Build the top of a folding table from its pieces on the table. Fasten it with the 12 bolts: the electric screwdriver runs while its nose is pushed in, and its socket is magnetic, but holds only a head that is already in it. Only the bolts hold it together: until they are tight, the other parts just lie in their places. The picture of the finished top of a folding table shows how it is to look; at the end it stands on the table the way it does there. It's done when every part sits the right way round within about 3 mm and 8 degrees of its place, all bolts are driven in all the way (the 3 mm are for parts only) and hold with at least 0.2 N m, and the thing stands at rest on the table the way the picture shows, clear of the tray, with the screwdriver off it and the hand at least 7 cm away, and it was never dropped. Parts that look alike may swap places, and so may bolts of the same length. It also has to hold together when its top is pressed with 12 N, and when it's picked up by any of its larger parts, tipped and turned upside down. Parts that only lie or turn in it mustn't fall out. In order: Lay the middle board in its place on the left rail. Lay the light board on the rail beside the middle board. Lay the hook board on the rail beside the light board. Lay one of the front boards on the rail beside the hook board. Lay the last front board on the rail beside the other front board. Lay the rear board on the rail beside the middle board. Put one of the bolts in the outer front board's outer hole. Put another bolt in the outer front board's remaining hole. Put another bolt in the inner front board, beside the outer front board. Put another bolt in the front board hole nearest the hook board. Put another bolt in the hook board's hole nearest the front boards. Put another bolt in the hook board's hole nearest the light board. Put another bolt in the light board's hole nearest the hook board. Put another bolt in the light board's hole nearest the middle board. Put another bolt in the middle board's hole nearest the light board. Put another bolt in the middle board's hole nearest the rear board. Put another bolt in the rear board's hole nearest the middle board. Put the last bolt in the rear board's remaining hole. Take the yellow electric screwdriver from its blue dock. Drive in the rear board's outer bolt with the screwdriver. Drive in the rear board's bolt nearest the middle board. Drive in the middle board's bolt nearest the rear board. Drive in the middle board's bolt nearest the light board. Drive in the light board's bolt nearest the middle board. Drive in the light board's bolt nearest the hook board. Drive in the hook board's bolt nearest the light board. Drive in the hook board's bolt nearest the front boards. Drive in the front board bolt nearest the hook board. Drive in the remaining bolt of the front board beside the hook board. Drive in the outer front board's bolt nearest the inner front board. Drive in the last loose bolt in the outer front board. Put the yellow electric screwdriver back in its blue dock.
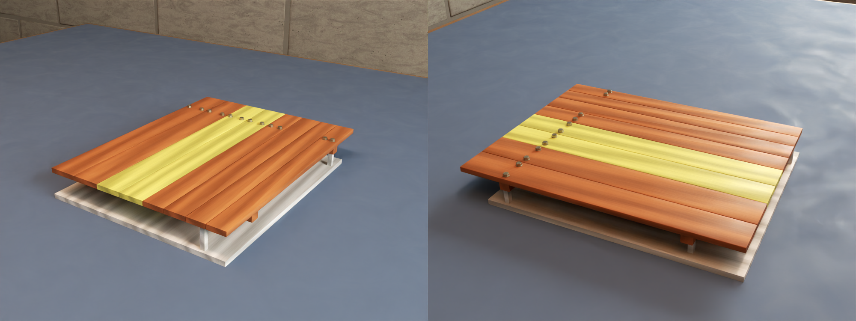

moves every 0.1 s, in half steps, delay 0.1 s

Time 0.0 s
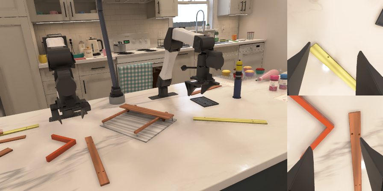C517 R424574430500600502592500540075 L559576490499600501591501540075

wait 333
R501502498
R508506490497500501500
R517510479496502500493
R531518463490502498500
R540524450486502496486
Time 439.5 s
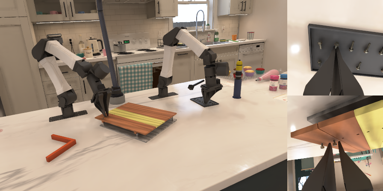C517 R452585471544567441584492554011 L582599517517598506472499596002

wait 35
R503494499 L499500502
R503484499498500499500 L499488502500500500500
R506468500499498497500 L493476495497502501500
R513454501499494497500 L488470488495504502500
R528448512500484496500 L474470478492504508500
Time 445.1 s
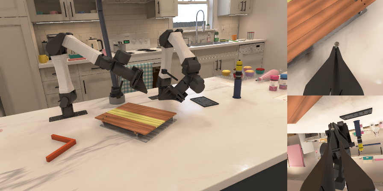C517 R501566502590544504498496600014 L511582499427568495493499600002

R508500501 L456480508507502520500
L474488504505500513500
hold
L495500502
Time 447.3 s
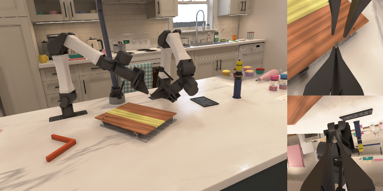C517 R502567501590544504498496600014 L503578499419559498494495600002

R517498507
R516500502499498497500
R514500502
R510500502
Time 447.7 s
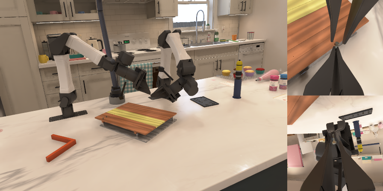C517 R505567502590544505496496600014 L503578499419559498494495600002

R507498503
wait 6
R504498502
R502498501501500498497
hold
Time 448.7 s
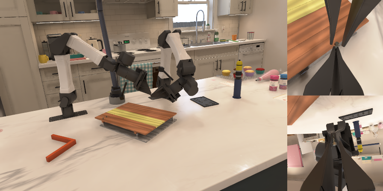C517 R505568502590543505497496600014 L503578499419559498494495600002

R500500504500498500497
hold
R500502504500500500497
hold
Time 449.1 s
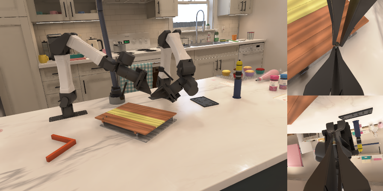C517 R505567502590543505497496600008 L503578499419559498494495600002

R500500500
hold
hold
R501500503500500500507
R500500500
R500500500
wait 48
L497500501504500502514
L497500501504500502507
hold
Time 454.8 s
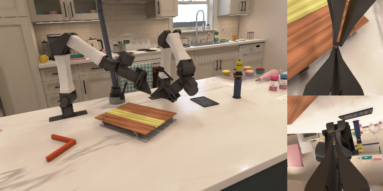C517 R505567502590543505497496600006 L503578500419559498494495600009

hold
L500500500502500501500
R496496498 L506498500500500500500
R489492495 L515494500
R478492491497498501500 L531494498500500494500
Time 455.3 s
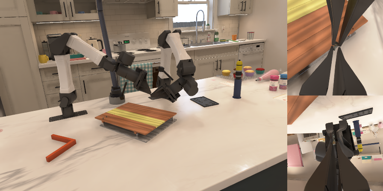C517 R505567501590543505497496600006 L503578500419559498494495600008

R467496480496498505500 L545496495501498487500
R456508464492496510500 L562506496501496477500
R445518451489494517500 L580516496500494468500
R434524440487490521500 L594528498502490458500
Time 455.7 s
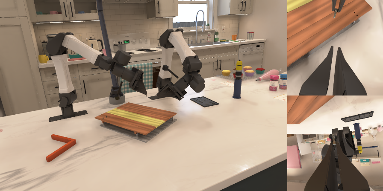C517 R498567496588547505495500600006 L514578499426568497491495600008

R427526437486488522500 L600536498505486452500
R421526439488486523500 L606534501507484451500
R415526445493484523500 L613530504507484451500
R408524451496484520500 L616524507507482451500
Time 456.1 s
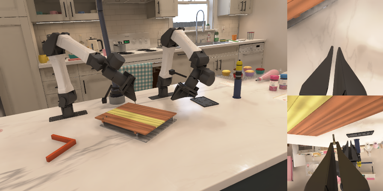C517 R484573484579561507486507599006 L534585499451587495481495598008

R403520457497484518500 L616518512508480454500
R403516468500484515500 L618512519510478454500
R409514479504484510500 L618506523512478455500
R422516489506488507500 L615502526511476457500
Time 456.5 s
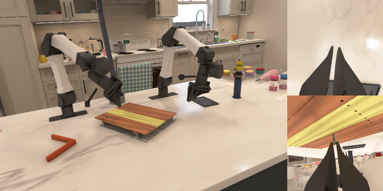C517 R465576476570570514475506597006 L557589503482598498466496594008

R438520494507490505500 L612500527511476459500
R458524496 L600500531512478462500
R476526494504498502500 L582502532509480467500
R488522497 L558514528507484477500
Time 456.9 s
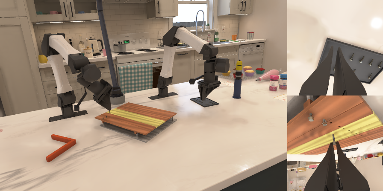C517 R454581474567571521469502595006 L577590509508599506452498588008

R494514498 L538524524505490487500
R498508499 L521526517505494493500
L510522508
hold
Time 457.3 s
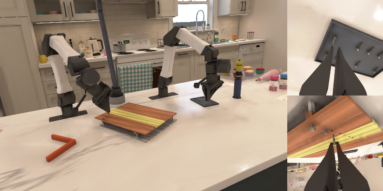C517 R453583474567571521469501595006 L584594513516598510446500584008

L501508503
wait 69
L501506503500502500500
R500504500 L499508502499504502500
R499506497 L499512502501508503500
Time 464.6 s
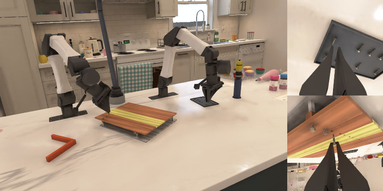C517 R453583474567571521469501595006 L584595513516598510447500585008

R499506497 L502516501501508503500
R501506498 L502520501500508500500
R500508500 L501518498500506500500
R500508500 L500516500
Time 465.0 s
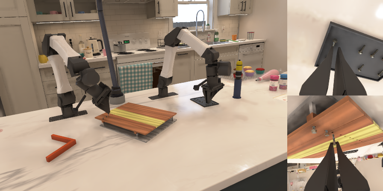C517 R453583473567571521469501595006 L584597513516598509452500587008

R501508503502498501500 L499514502
R502506501
R503506499
R500508500
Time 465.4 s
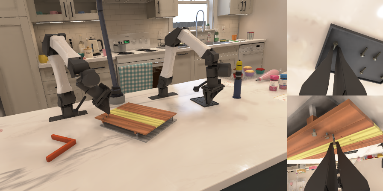C517 R453584473567571522468501595006 L584599512516598509452500588008

hold
hold
hold
hold
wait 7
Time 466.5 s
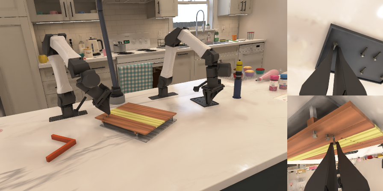C517 R453585473567571522469500595006 L584599512516598509452500588008

hold
L497508501499502502497
R499506502
R501506503
R501508503502500501500
R501508503
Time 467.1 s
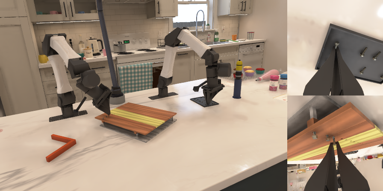C517 R453585474567571522468500595006 L584599513516598509453500588002

L498508499501500503497
R502504501500498500514
R502504501500498500505
L498508499500500500507
